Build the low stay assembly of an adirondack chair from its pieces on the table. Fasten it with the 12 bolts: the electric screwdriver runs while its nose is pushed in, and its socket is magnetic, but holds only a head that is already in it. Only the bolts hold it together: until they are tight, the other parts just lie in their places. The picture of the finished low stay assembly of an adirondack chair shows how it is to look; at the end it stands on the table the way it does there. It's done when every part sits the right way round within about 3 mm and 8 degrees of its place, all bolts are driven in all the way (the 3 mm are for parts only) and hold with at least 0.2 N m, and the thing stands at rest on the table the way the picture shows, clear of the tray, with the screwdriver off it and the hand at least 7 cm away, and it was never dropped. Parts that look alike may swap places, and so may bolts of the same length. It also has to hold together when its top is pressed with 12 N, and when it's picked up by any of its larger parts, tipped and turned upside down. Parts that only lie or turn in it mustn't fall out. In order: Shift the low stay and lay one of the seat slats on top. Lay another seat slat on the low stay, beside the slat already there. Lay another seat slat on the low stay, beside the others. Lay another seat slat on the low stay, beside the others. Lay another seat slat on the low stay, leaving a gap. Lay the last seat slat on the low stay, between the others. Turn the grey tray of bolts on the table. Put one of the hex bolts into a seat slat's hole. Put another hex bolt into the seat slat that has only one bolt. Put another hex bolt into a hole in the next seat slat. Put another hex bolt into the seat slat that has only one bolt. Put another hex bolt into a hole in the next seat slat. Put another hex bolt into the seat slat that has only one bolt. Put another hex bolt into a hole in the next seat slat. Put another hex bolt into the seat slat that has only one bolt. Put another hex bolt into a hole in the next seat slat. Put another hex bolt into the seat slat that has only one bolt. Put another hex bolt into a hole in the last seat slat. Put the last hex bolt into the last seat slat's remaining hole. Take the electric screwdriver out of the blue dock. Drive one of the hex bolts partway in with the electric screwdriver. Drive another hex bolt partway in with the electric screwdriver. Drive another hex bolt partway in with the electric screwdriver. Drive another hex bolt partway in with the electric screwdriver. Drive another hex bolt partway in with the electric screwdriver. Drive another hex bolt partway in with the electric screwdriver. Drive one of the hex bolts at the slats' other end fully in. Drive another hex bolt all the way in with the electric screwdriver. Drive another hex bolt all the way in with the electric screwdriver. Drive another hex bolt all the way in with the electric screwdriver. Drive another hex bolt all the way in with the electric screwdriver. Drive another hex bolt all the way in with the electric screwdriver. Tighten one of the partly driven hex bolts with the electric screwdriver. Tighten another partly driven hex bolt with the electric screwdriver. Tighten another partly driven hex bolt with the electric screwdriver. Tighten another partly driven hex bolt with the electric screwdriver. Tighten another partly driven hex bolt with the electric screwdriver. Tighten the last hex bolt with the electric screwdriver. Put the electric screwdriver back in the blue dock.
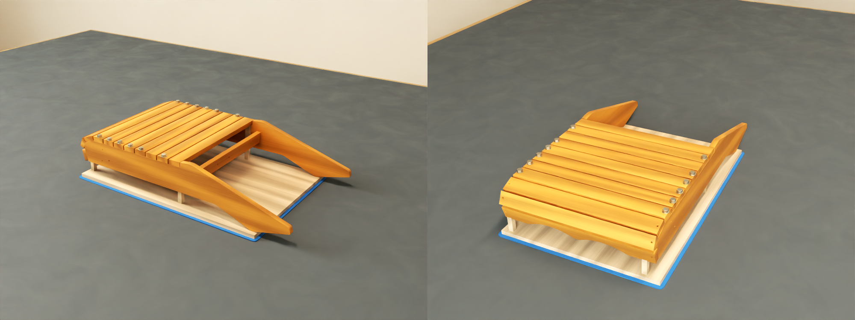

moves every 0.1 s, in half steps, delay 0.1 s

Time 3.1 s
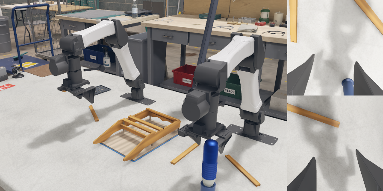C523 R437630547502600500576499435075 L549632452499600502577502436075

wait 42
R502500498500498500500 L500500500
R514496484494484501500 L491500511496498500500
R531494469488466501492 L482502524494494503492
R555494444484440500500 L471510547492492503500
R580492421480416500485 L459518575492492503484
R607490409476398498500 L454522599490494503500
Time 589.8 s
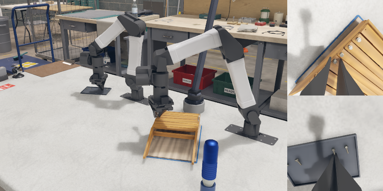C523 R440654644499600501598501478001 L510639525500600500596500528016

R484436421484546506500 L496464500
R480438387476558504500 L496462500499500512500
R489450356472568497500 L494456501499502512500
R503460335467578487500 L490450503497506514500
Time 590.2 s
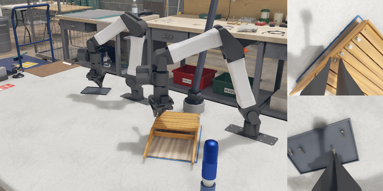C523 R438648638497600497594502467001 L510638525499600500596501528016

R515462328468580481500 L474444505494512523500
R522462325470578477500 L456436506489518533500
R531462328471576471500 L449438513486526544500
R539462331472574467500 L444446520483534552500
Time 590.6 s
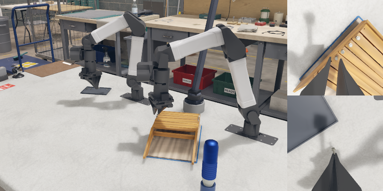C523 R437643616497599485583494444001 L509635525495600499596505526016

R549460332476572464500 L438450524480538560500
R558458335478572460500 L440456526478540563500
R566456338482570458500 L443462528476538563500
R571456344485568453500 L441456530474536565500
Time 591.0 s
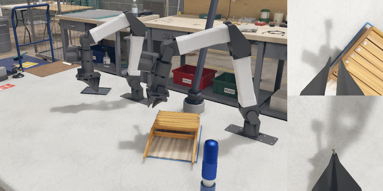C523 R441639594504597475564478427001 L503629528474596495596527512016

R577456349489566449500 L441448532475534567500
R582454353493564446500 L443440534475534569500
R592454356498564444500 L449436533475532569500
R600452359502562441500 L455434533477528569500
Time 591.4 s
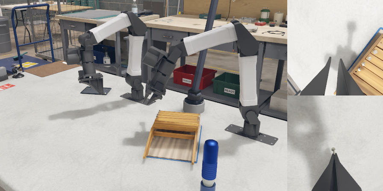C523 R451634574514593467541464416001 L498626533451587493587549494016

R609450364506562439500 L463436532477526569500
R611450368508560439500 L471440533478522565500
R612450378514558438500 L481448530480520558500
R613452386518554440500 L489456525483516548500
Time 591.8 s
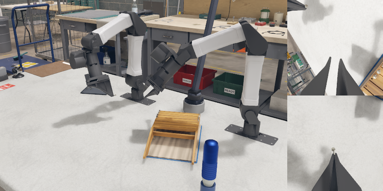C523 R465629556528589464514459410001 L495621538430571495570568479016

R604458401519546446500 L496470519
R592462418517536454500 L503482512492506521500
R566472441513524469500 L505488506
R542480460506512481500
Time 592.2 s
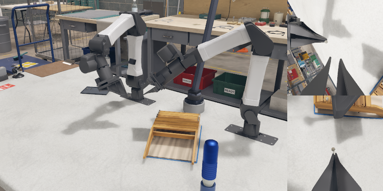C523 R482625544542584466489467406001 L495619542419559496557577471016

R519486470501506490500
R508490477 L504492500496500504500
hold
hold
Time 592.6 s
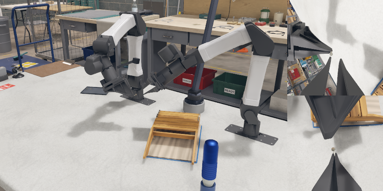C523 R487623541546583468483472405001 L495619542418558496556577470016

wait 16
L500490502
L484490502499502506500
L468488501501504506500
L460488500
L456490500503504506500
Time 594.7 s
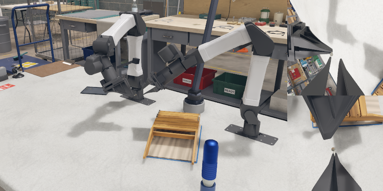C523 R487623541546583468483473405001 L494619542418557496556577470016

L458490500
L462488498
L466488497
L466488499
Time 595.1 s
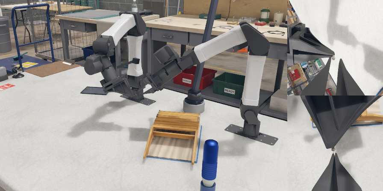C523 R487623541546583468483473405001 L490620541418558497556577470016

L470488499
L474488499
hold
L480486500
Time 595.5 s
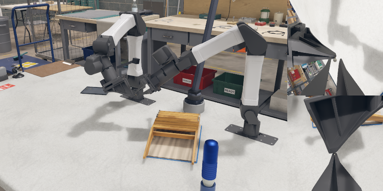C523 R487623541546583468483473405001 L489620541418557497556578470016

hold
hold
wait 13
L482488500500502504490
hold
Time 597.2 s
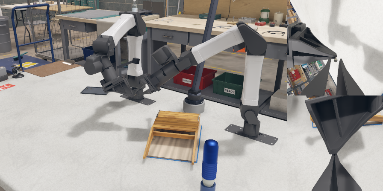C523 R487623541546583468483472405001 L488620541418557497555578470016

hold
L482486502
hold
L482486502501502506497
hold
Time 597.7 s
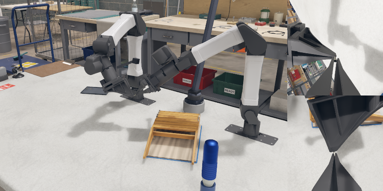C523 R487623541546583467483472406001 L488620541418557497556577470006

L482486502501502506505
hold
hold
hold
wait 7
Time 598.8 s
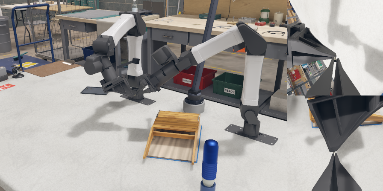C523 R487623541546583467483472406001 L488620541418557497555577469006

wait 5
R503492488496500496515
hold
hold
hold
R503492488
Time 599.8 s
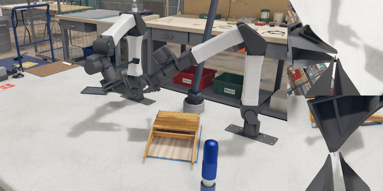C523 R487623541546582467483472406016 L488620541418557497555578469006

hold
R501488494498498496500
R498482502
R489472515496492502500
R477462529493488511500
R456462543486480524500 L498494502498504500500
R429472553478470536500 L522504500489508493500
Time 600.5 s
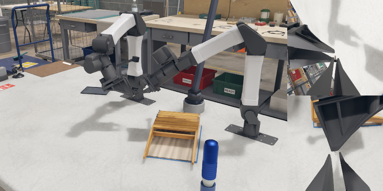C523 R485620543546583467485471406016 L488620541418557497555578469006

R418486565474462545503 L544504496479518488500
R419504571477458547500 L562496494464532482500
R429518574481458546496 L577490482449546475500
R439526573486458542500 L589488471435560470500
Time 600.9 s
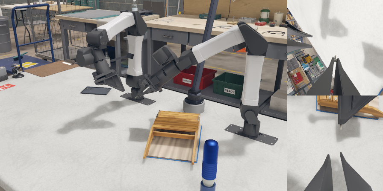C523 R475620549537586464500461408019 L492622540421561497557572460006

R436534583488456543497 L593490462426572467500
R422542598491452549500 L596494456424578466500
R409550616494446555500 L602500451424582464500
R403552629494442559500 L601504449428586461500
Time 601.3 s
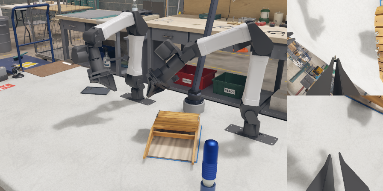C523 R464624561525590464523458412015 L503622535430571498547544423006

R403552637498436561500 L599504450430588461500
R410552642502432560503 L597500450434592463500
R414550645508430559500 L595496448438594464500
R420546645514426557500 L595494448444596465500
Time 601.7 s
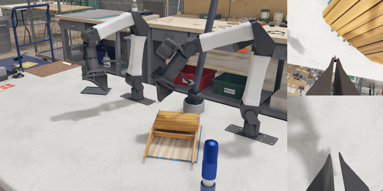C523 R453630576513593466547464419018 L514624530441581498524515404006

R424542646517426553494 L595498446448598463500
R429538650523424550500 L595506446452600461500
R435538655527422546500 L595512448456602458500
R444538663530420541500 L589512451462604460500
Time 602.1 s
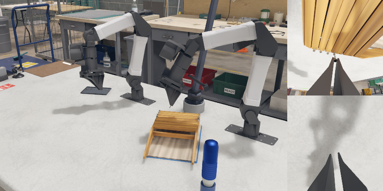C523 R444636596501597474572482433012 L526626523455589498484490402006

R457538665536418537500 L588512455466606459500
R467536666539416530500 L584512455470606461500
R478536663543414524503 L582514459474608460500
R490536658544416518500 L579514464480608460500
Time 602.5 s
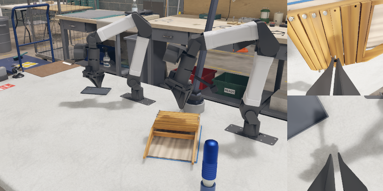C523 R440642620492599488591502459015 L536628517472596499438481424006

R502536642541422510495 L573516468484604461500
R512534619537434504500 L566518475488598465500
R515528591528448501500 L558520480493586471500
R510520563520464502500 L547520487498566476500
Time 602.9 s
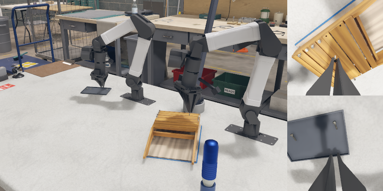C523 R442647636492600500598508482009 L543630513485599500412487454006

R506518542510478501500 L531518491501546486500
R503524528504490500500 L516516496501526494500
R504528518500496498500 L508516497502512500500
R507530511498500496500 L510514497502504502500
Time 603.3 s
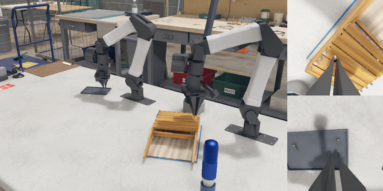C523 R444649642492600503599508491009 L547632512493600501404494473006

L510514495
R506520503 L509512493
R502512502498500498500 L509510493
R502512502 L510508495
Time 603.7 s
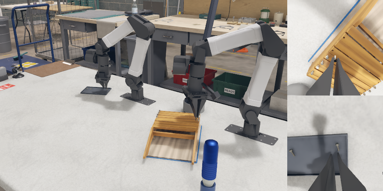C523 R444652643493600503599507491009 L548634511493600501404494474006

L508508497502500502500
hold
hold
hold
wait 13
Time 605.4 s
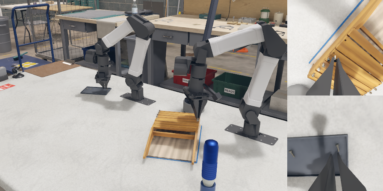C523 R444652643494600503599506490009 L549634510493600501404494474006

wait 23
R500504504500496500500 L502502502
R497498510502490502500 L501500506502498502500
R497496512502492502500 L501498506502494500500
R499494512502498502500 L504498500502486500500
R503500508500504500500 L504498496502482500500
R506510503497506494500 L504498496502486500500
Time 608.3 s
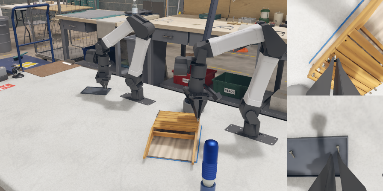C523 R444652644494600503599506492009 L549634511493600500404494473006

R510518501495506490500 L502502496502490498500
R512522501495504488500 L502510498499494494500
R512522501495504488500 L502516500499496490500
R508516501 L504520500499496488500
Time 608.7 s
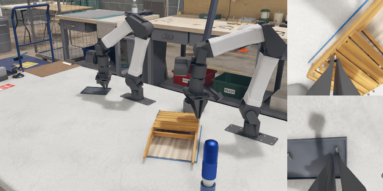C523 R445654644497600501600503492009 L550634510493600500405494469006

L502520500501496488500
L502514500
L502510500499496494500
hold
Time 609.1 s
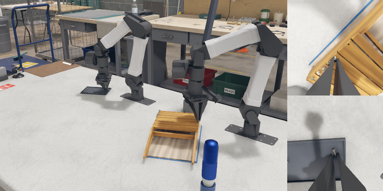C523 R446655644499600501600501492009 L550637510499600500405499469006

hold
L500504500
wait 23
L498502500500502498500
L494500503500512500500
L492498505500518500500
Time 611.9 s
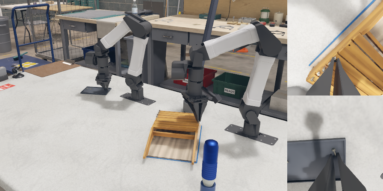C523 R446655644499600501600501492009 L550637510500600500405499468006

L492498499500514500500
L495498494500508500500
L497498492500500500500
L499500494
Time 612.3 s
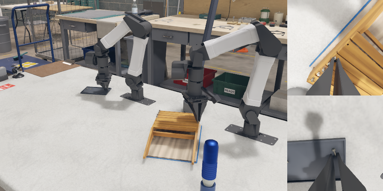C523 R446655644499600501600501492009 L550637510500600500404499472006

L502508496500496496500
L504514496501496492500
L504516498
L504516502501500492500
L499512510504506496500
L498512516504510496500
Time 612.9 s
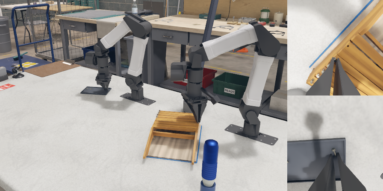C523 R446655644499600501600501492009 L550638510501600500404501472006

L496512519506512495500
L494512519506512497500
L494512521
L494512521508510499500
L492512523
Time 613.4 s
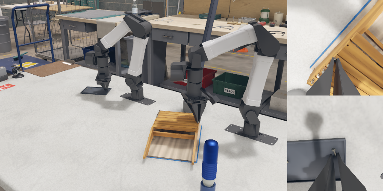C523 R446655644499600501600501492009 L550638510502600500403502474006

L492512521
L497510510506500497500
L502508500504496496500
L502506498502494496500
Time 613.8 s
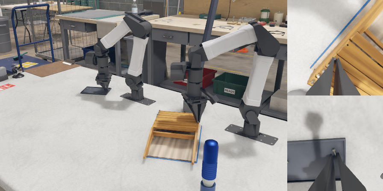C523 R446655644499600501600501491009 L550638510502600499403502474006

hold
hold
hold
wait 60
R504508504498504498490 L500506502502498498515
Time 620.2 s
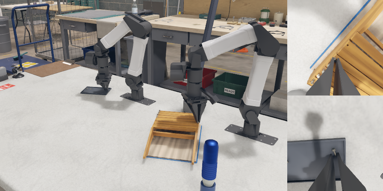C523 R446655644499600501600501491009 L550638510502600499403502474006

L500502502502498500510
L498498500500500500500
hold
R502508502
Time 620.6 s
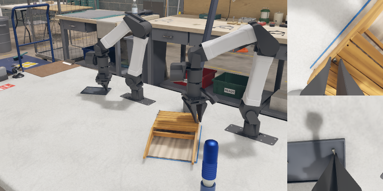C523 R446655644499600500600501491001 L550638510502600499403502475016

hold
R502502500
R500484498498506502500
R497466490496512504500 L498496500500500502500
R495452472492524505500 L496488500501500506500
R489440449488538505500 L494482501501500510500
R484434417482554506500 L494476501501500514500
R486440383474568501500 L494470501504498516500
